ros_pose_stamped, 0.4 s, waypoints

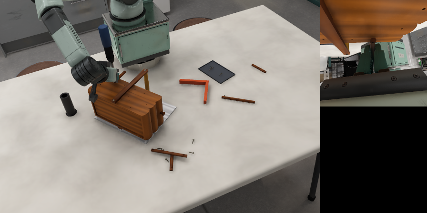R 306 -199 189, -58 45 -68, -60 -80 -1, 10. Camera 1240 -337 920, -67 22 -70, 39 92 -8
pose: {position: {x: 0.3056, y: -0.1991, z: 0.1889}, orientation: {x: -0.870, y: 0.288, z: 0.377, w: 0.133}}
gripper: {position: 0.0101}

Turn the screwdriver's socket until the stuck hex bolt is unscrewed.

pose: {position: {x: 0.3077, y: -0.1963, z: 0.1885}, orientation: {x: -0.880, y: 0.254, z: 0.385, w: 0.112}}
gripper: {position: 0.0221}
